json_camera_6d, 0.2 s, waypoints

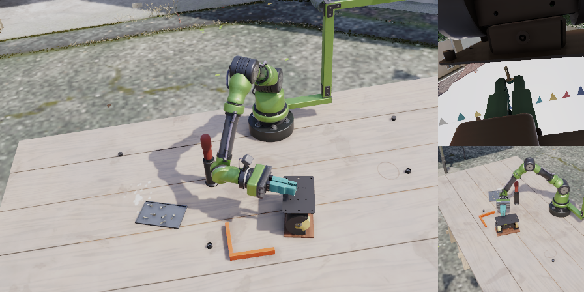R 211 122 1485, 94 20 -29, 35 -60 72, 8. Camera 1210, -11 -76 -64
{"arm": {"position": [0.211, 0.122, 1.485], "rotation": [0.032, 0.771, 0.636, 0.350, -0.605, 0.715], "gripper": 0.008}}

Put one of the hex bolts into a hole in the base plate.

{"arm": {"position": [0.222, 0.133, 1.491], "rotation": [0.074, 0.758, 0.649, 0.354, -0.628, 0.693], "gripper": 0.000}}
